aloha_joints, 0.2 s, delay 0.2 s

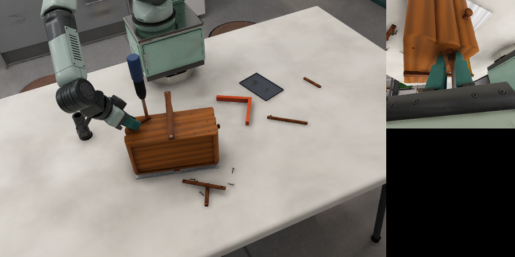R joints 60 62 40 81 -13 74 -131, 420 -251 172, -18 55 -82, -95 -31 0, 20. Camera 1240 -337 920, -67 22 -70, 38 92 -8
[1.050, 1.085, 0.704, 1.412, -0.221, 1.285, -2.286, 0.21]

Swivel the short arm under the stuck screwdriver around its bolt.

[1.091, 1.066, 0.698, 1.453, -0.177, 1.224, -2.229, 0.21]
